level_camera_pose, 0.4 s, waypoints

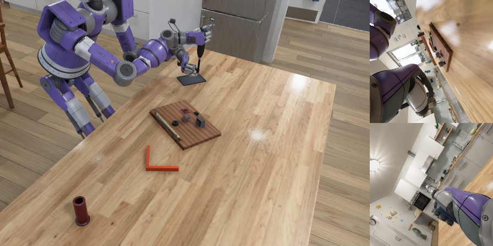R 173 608 1534, 70 -7 71, 71 -4 -70, 0, tips 66 95 80, 21 38 78, 5 35 75, -11 33 73. L 138 830 1484, 87 19 -46, 46 3 89, 0, tips 18 -39 107, 19 -52 108, 7 -45 63, -10 -44 55. Base. Camera 1717, 5 62 79, 100 -8 0
R543652633570493571571496430000t500500500i500500500m500500500r500500500 L534708621587519454546503589000t500500500i500500500m500500500r500500500 B500500500

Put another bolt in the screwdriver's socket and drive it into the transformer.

R543652634570493571571496430000t499500500i501502494m501503494r500501495 L535707621t500496498i501505497m500500501
